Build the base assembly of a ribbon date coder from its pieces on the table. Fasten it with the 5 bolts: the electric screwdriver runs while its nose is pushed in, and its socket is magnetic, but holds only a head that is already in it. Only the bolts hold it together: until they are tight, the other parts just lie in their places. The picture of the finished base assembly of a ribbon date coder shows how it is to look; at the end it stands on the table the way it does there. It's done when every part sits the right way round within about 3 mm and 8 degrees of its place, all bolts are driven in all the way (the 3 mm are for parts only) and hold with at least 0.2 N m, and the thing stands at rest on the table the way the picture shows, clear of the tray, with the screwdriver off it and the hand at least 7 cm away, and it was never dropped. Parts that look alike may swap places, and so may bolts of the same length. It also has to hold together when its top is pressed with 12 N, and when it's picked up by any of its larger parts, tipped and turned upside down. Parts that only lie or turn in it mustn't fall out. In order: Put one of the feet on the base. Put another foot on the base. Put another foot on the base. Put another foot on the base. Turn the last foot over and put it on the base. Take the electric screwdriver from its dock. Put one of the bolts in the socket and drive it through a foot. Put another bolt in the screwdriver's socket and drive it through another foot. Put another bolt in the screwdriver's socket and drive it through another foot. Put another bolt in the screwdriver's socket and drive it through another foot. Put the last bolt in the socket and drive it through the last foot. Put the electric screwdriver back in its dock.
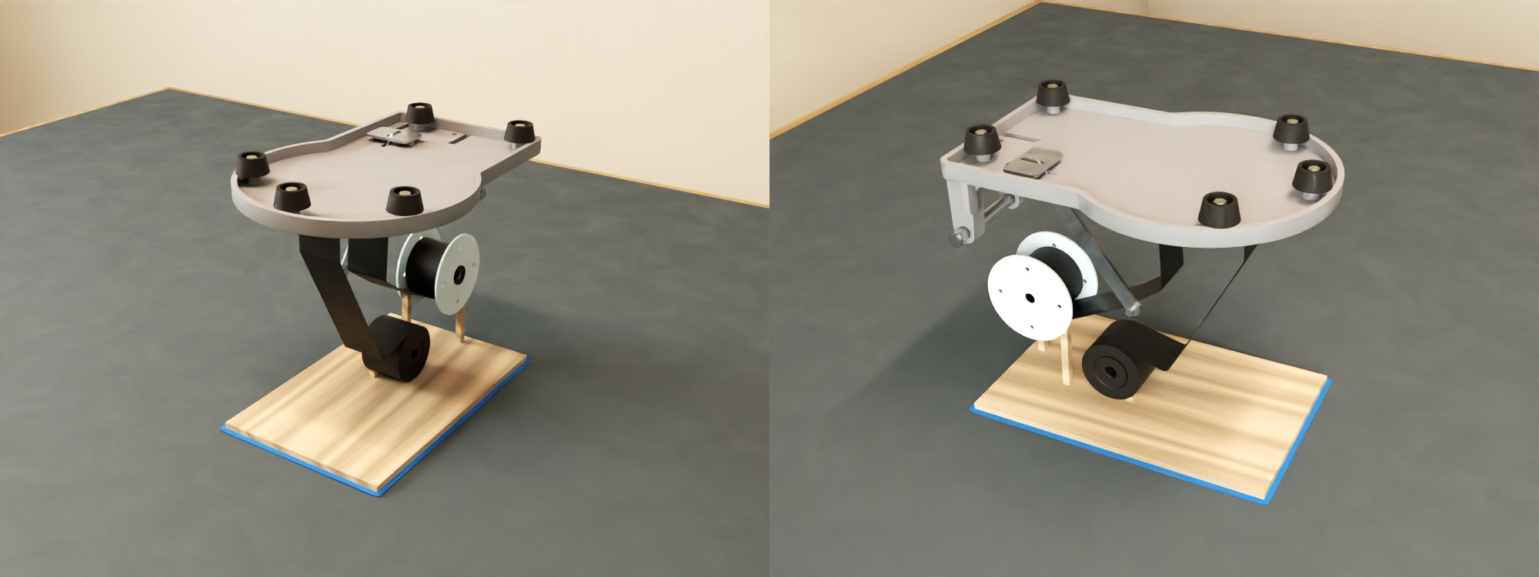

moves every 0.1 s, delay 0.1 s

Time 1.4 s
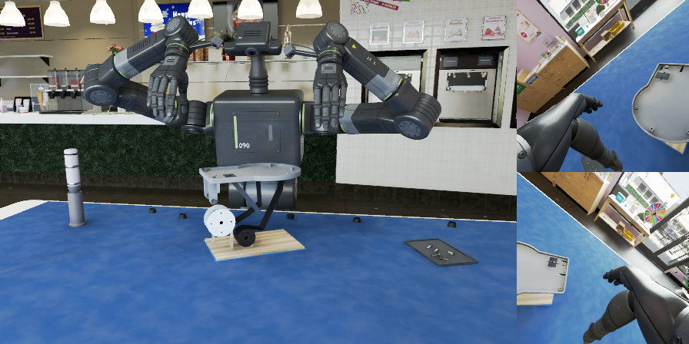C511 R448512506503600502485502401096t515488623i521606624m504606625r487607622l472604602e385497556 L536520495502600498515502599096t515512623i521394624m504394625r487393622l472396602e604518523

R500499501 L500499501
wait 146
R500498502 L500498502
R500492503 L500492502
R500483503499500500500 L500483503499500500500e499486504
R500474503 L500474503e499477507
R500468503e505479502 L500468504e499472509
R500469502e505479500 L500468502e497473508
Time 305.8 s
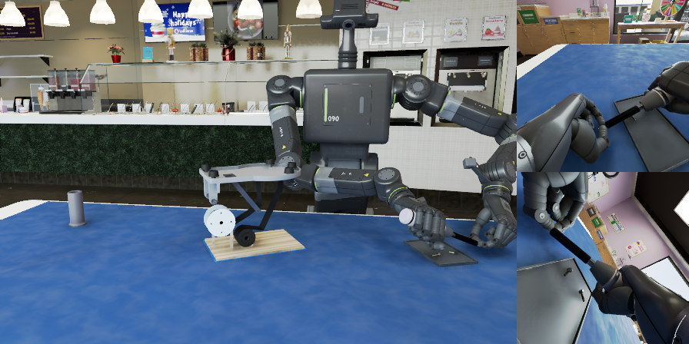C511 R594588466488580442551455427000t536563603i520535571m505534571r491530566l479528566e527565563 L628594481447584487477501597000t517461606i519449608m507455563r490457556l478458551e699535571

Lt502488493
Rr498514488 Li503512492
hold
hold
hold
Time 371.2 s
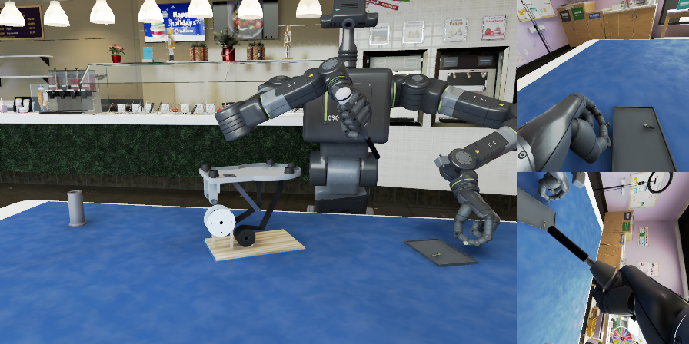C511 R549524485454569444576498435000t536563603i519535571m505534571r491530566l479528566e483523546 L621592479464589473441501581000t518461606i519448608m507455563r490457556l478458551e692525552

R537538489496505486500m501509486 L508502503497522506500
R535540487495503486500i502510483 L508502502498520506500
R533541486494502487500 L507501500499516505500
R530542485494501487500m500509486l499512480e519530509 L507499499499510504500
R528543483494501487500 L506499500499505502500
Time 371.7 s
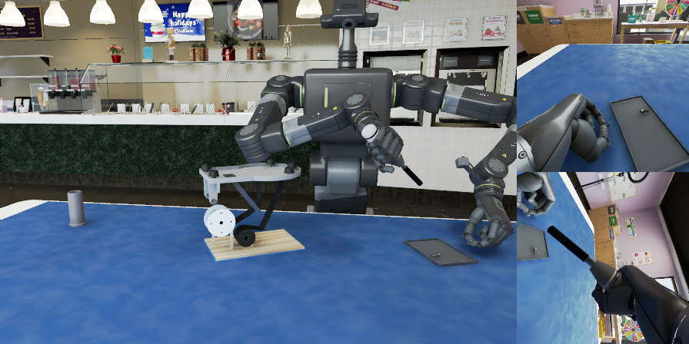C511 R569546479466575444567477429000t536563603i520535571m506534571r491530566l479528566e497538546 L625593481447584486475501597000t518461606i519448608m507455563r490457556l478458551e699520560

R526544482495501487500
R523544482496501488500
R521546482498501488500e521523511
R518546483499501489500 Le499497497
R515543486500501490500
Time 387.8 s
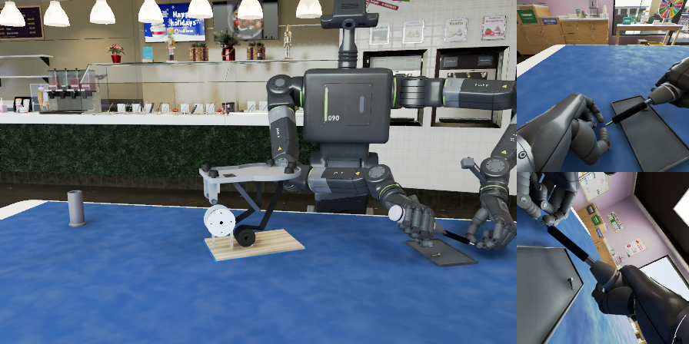C511 R587586465486580442551455426000t536563603i520535571m506534571r491530566l479528566e521564562 L626593481446583487478501597003t517466606i518440608m507456574r490460566l479461559e696507553

Rm499509486
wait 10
Rr499514489
hold
Rm500509486
hold
hold
hold
hold
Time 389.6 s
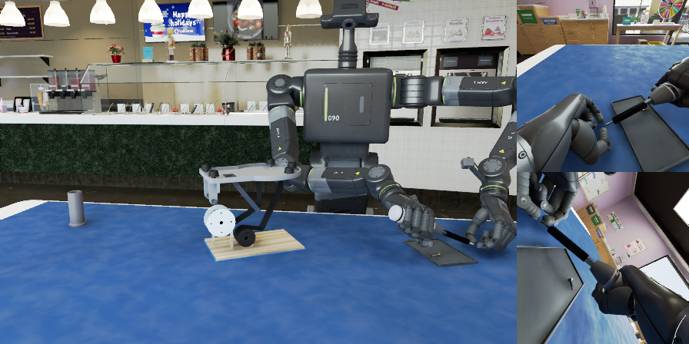C511 R587586465486580442551455426000t536563603i520535571m505534571r491530566l479528566e521564562 L626593481446583487478501597003t517466606i518440608m507456574r490460566l479461559e694504550

hold
hold
hold
Rr498514488
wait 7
Rr498514489
R499493501500500501500e497496495 L500498501500503499500
R497487500499499503500e491490489 L499497501500508499500
R491475498498497505500e480480480 L498495500500517498500e501499501
R484465497498496507500e472474477 L495493499500526497500
R476457496499496509500 L492491498499533496500
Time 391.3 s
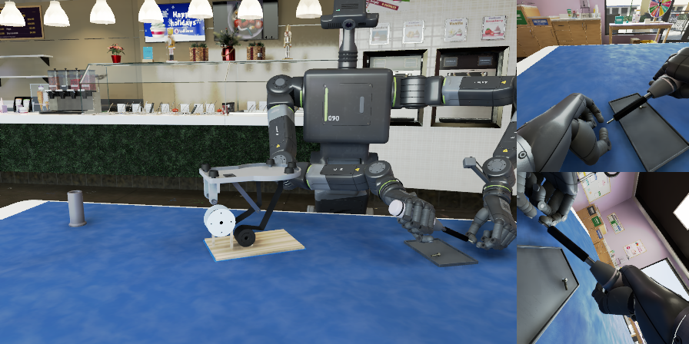C511 R586583465485579440553456428000t536563603i520535571m505534571r491530566l479528566e518561558 L626593481446584491485501599003t517466606i518440608m507456574r490460566l479461559e694503550

R471454495499496511500 L490491498498538495500
R468454494500496511500e472471484 L489491499497540495500
R467454493501497511500 L487492500496542494500e484512483
R466455493501497511500 L486492501496543494500
R464457492502496511500 L487494502496544494500
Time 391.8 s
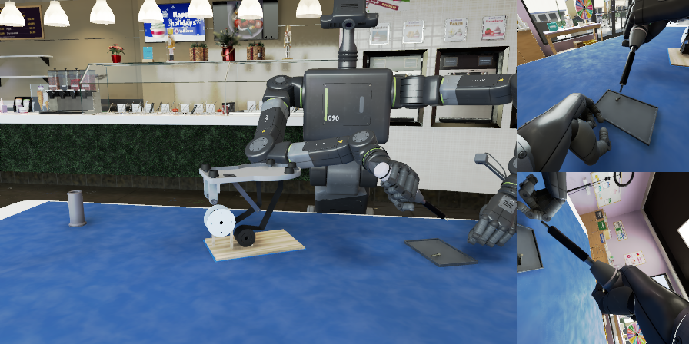C511 R572560461475573437566465433000t536563603i520535571m505534571r491530566l479528566e503547549 L622590482459589521551503586003t517466606i518440608m507456574r490460566l479461559e688502543

R463458492502496511500 L486493502495545494500
R461459492502496510500 L485493503494546495500
R461460493501496510500 L484493503494547496500
R460461492500495510500 L484494504495547496500
R460462491499494510500 L484494504495548497500
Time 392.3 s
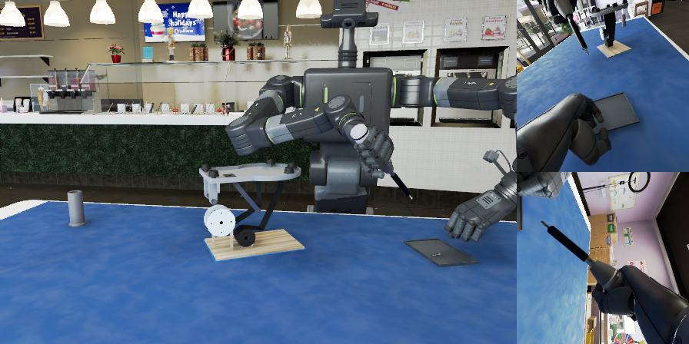C511 R554540456466568435576480438000t536563603i520535571m505534571r491530566l479528566e489531546 L618588484491594533597500525003t517466606i518440608m507456574r490460566l479461559e672506530

R458463491499494509500r499514488 L485495504495548498500
R457464493497493509500 L486496504496548499500
R457464494496492508500 L487497504497547500500
R456465495495491508500i501510484 L487497504498547501500
R454466497493491508500 L487497503499547502500
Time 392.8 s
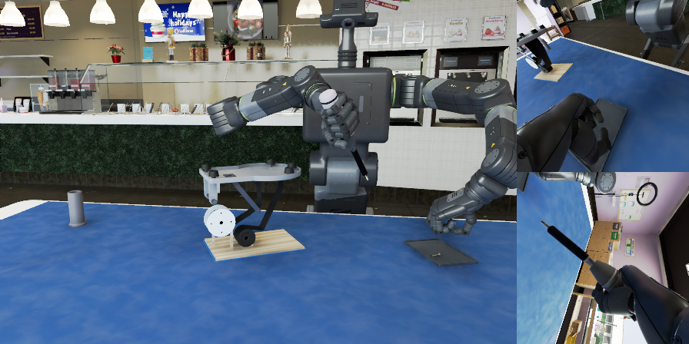C511 R534523451463559428585491449000t536563603i520535571m505534571r491530566l479528566e475518549 L613587484517596521584497447003t517466606i518440608m507456574r490460566l479461559e648510520

R453468499492491508500l500513480 L488498502499547503500
R454470501491491508500 L488499502500546504500
R454471504490490508500 L489500500501545504500
R454473507489490508500 L489501499501546505500
R454476509490491508500 L489503497502546505500
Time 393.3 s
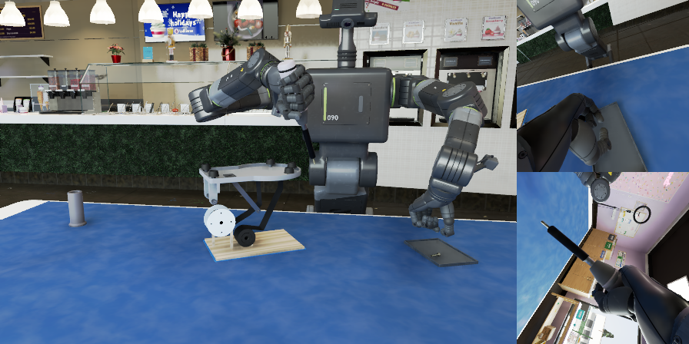C511 R512507450468542415593497464000t536563603i519535571m505534571r491530566l479528566e461510559 L608587482522598504521500402003t517466606i518440608m507456574r490460566l479461559e628511518

R457481511490491508500 L490503495502546505500
R460484512491492508500l499512480 L490505494503542505500
R461488514492493508500r498514489 L492506493502536504500
R463491515493493508500 L493507493501523503500
R462496517493493508500 L495506494501511501500
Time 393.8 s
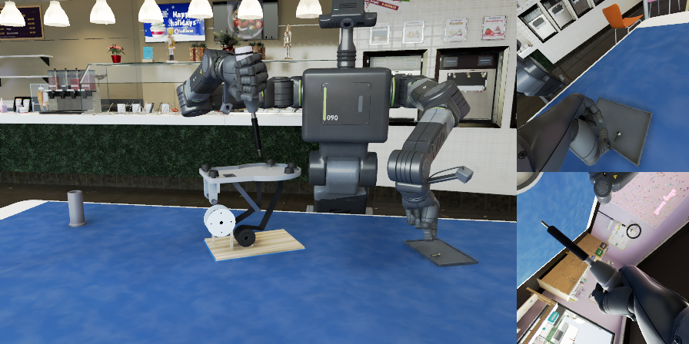C511 R490498454477522405597504478000t536563603i519535571m505534571r491530566l479528566e449508573 L602589477513599495450502414003t517466606i518440608m507456574r490460566l479461559e619511518

R464503518494494508500i502510483l498512481 L498505497
R467511517496496506500
R477513512
R487513507e496506509
R496508503r498514488
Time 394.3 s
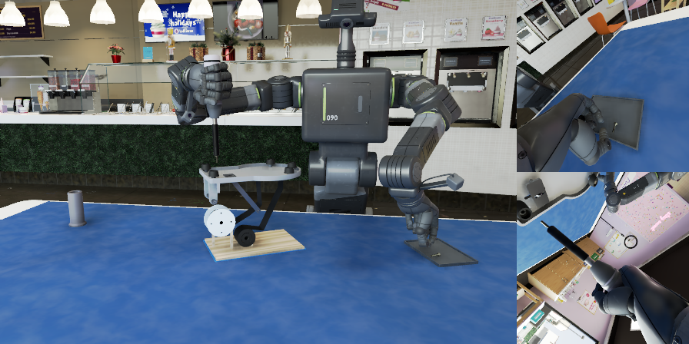C511 R473501462484511402598512485000t536563603i520535571m505534571r491530566l479528566e445515583 L600592475511599495441503419003t517466606i518440608m507456574r490460566l479461559e615513519

R500504502501500501500
Rl499512481 L501498500
hold
R501498501
hold
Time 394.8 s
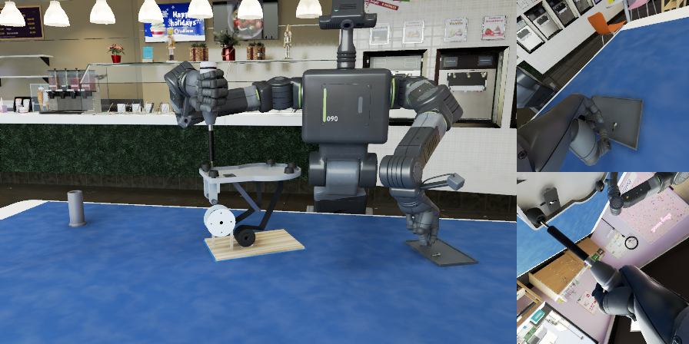C511 R471504462484510402598513485000t536563603i520535571m505534571r491530566l479528566e444515585 L600592475511599495441502419003t517466606i518440608m507456574r490460566l479461559e615513519

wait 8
Rl500513481
hold
Rr498514489
hold
hold
hold
Rl499512481
hold
hold
Rl498512481
hold
hold
hold
hold
hold
hold
Rl499512481
R502498501
R503500501
R504501501
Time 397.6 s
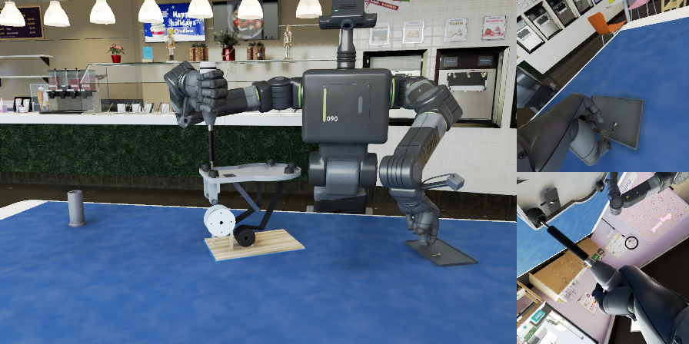C511 R471504462484510402598513485000t536563603i520535571m505534571r491530566l479528566e444515584 L600592475511599495441502419003t517466606i518440608m507456574r490460566l479461559e615513519

R504501501
R503501501
R502501501
Rm501509486
R501499501
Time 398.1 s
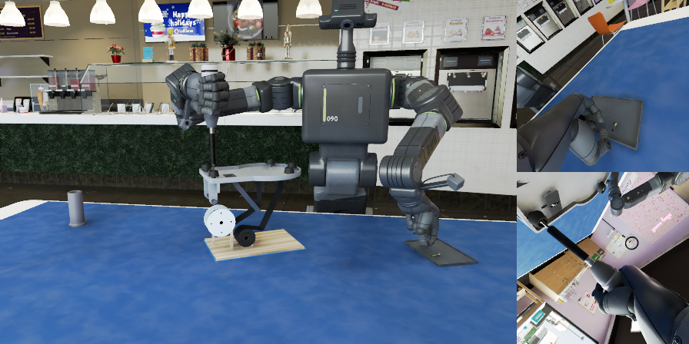C511 R472505462484511402598513485000t536563603i520535571m505534571r491530566l479528566e444516584 L600592475511599495441502419003t517466606i518440608m507456574r490460566l479461559e615513519

R501499501
R501500501m500509486l500513481
Ri502510484
R502500501
R502501501
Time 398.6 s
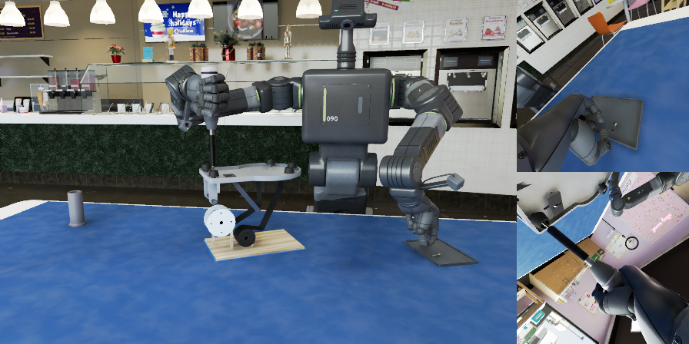C511 R472506462484511402598513485000t536563603i520535571m506534571r491530566l479528566e444517585 L600592475511599495441502419003t517466606i518440608m507456574r490460566l479461559e615513519

R502498501
Rr499514488
Rl499512481
hold
Rm499509486r498514488l498512481
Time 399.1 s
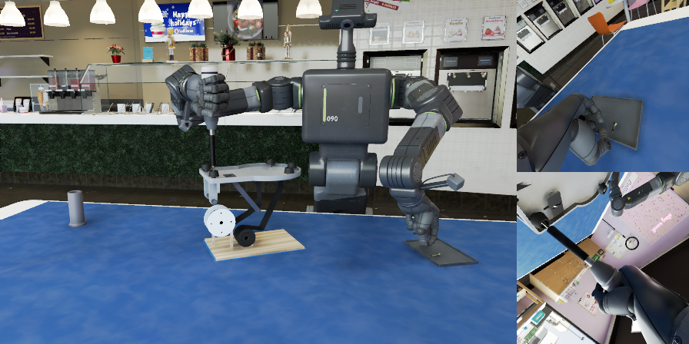C511 R472506462484511402598513485000t536563603i520535571m506534571r492530566l479528566e444517584 L600592475511599495441502419003t517466606i518440608m507456574r490460566l479461559e615513519

hold
hold
hold
hold
Rm500509486
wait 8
R501496501
R502495501r498514489l499512481
R502494500
hold
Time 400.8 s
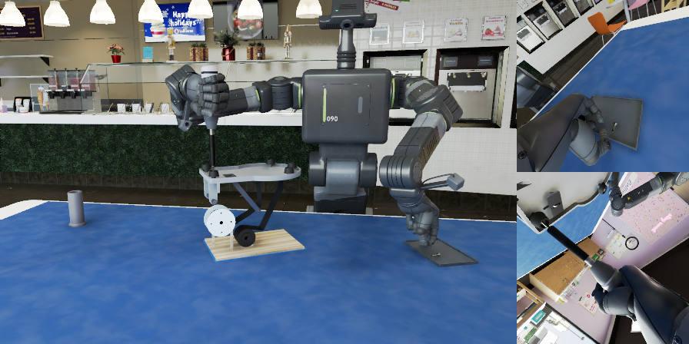C511 R472506462484511402598513485000t536563603i520535571m505534571r491530566l479528566e444516584 L600592475511599495441502419003t517466606i518440608m507456574r490460566l479461559e615513519

R502498501
R502499501i501510483
R502500501
R501500501
R501500501
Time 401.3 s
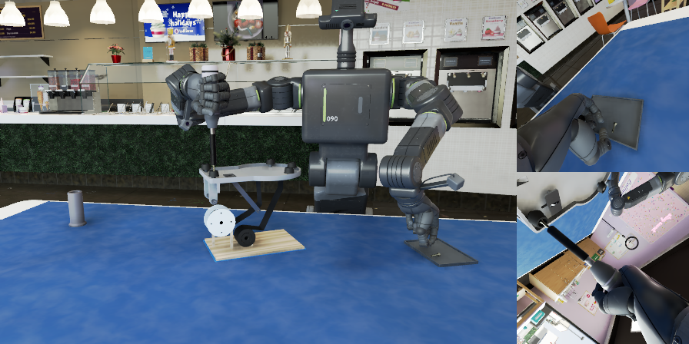C511 R472506462484511402598513485000t536563603i519535571m505534571r491530566l479528566e444516584 L600592475511599495441502419003t517466606i518440608m507456574r490460566l479461559e615513519

R501500501
hold
Rl500513481
hold
hold
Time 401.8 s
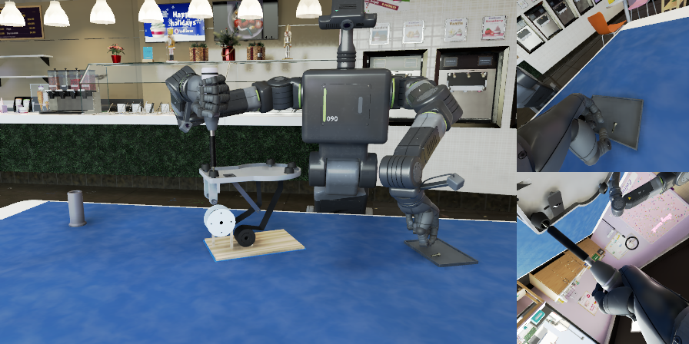C511 R472507461484511402598513485000t536563603i519535571m505534571r491530566l479529566e444517584 L600592475511599495441502419003t517466606i518440608m507456574r490460566l479461559e615513519

hold
Ri502510483
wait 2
Rl499512481
hold
R501499502r498514488l498512481
R501500502
R501501502
R501501501
R501501501
R502500501
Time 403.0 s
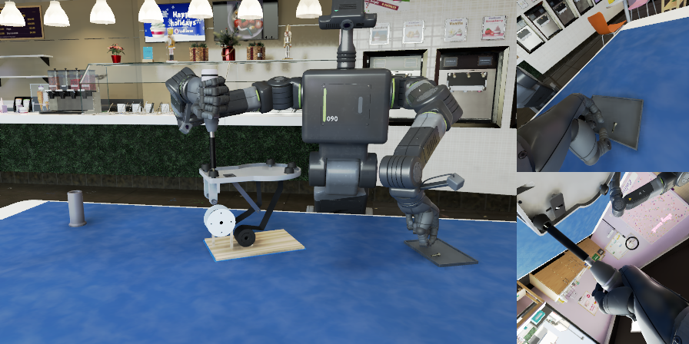C511 R472508462484510402598513485000t536563603i520535571m505534571r491530566l479528566e444517584 L600592475511599495441502419003t517466606i518440608m507456574r490460566l479461559e615513519

R502500501
hold
R502500501
hold
R502500501
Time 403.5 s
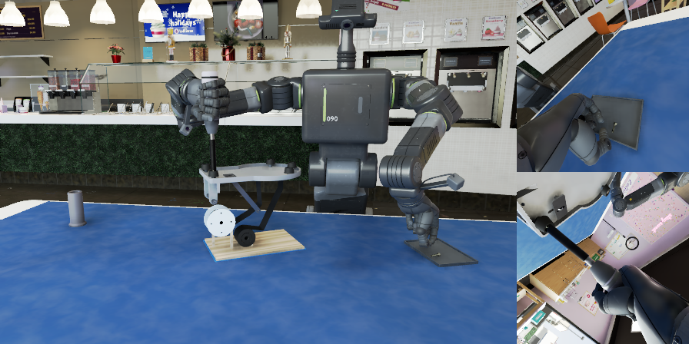C511 R472509462484511402598513485000t536563603i520535571m505534571r491530566l479528566e444518585 L600592475511599495441502419003t517466606i518440608m507456574r490460566l479461559e615513519

hold
R501498501
Rl499512481
hold
hold
Rm501509486
Rr499514489
hold
Rm500509486
Rl500513481
hold
R502498501
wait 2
Rl499512481
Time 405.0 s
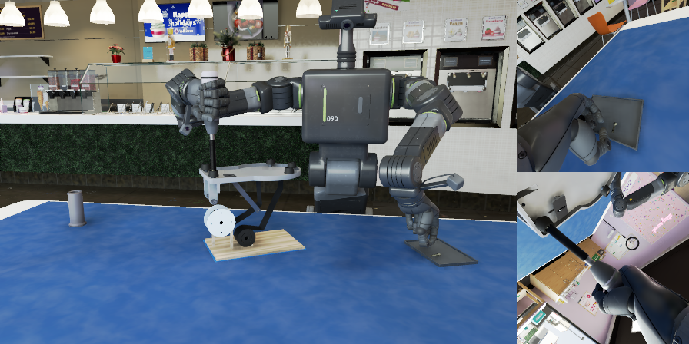C511 R472509462484511402598514485000t536563603i520535571m506534571r492530566l479528566e444518584 L600592475511599495441502419003t517466606i518440608m507456574r490460566l479461559e615513519

hold
Rm499509486
Rr498514488
Rl498512481
R501499501
R501501501i502510484
R501503501
R502504501m500509486r498514489
R502504500
R502505500
R501505500
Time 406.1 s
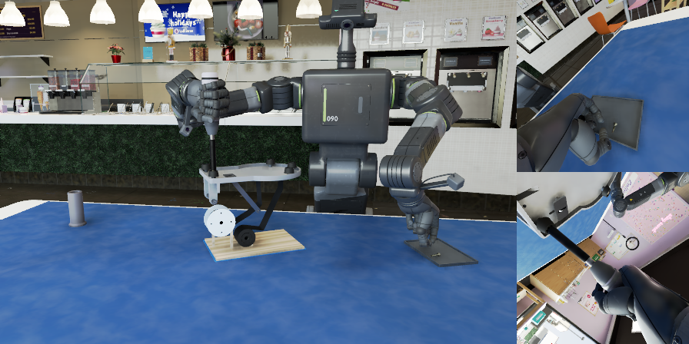C511 R472509462484511402598513485000t536563603i520535571m505534571r491530566l478528566e444518584 L600592475511599495441502419003t517466606i518440608m507456574r490460566l479461559e615513519

Rl499512481
R501504500
R502505499
hold
R502505500
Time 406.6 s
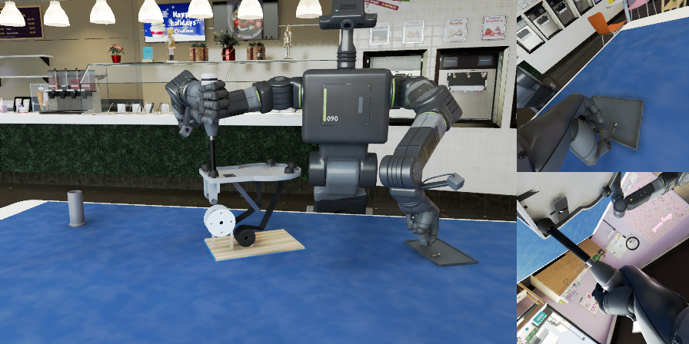C511 R472510461484512402598513485000t536563603i520535571m505534571r491530566l478528566e445519584 L600592475511599495441502419003t517466606i518440608m507456574r490460566l479461559e615514519

R502505500
Rl500513481
R502505500
R502506500
hold
